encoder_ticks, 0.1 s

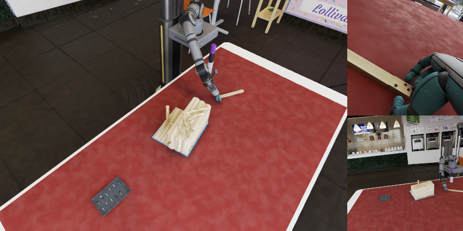R joints 69 75 40 64 -5 22 -25, 542 -349 -1, 18 32 -93, 88 -48 0, 18, tips 14 18 91, 14 61 92, 6 36 63. Torso joints 518. Base. Camera 908 -1204 946, -40 47 -79, 75 66 1
2829,2902,2502,2775,1996,2297,1768,18,14,18,91,14,61,92,6,36,63,518,0,0,2048

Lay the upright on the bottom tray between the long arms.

2826,2910,2501,2768,1996,2296,1766,18,14,18,91,14,61,92,6,36,63,518,0,0,2048
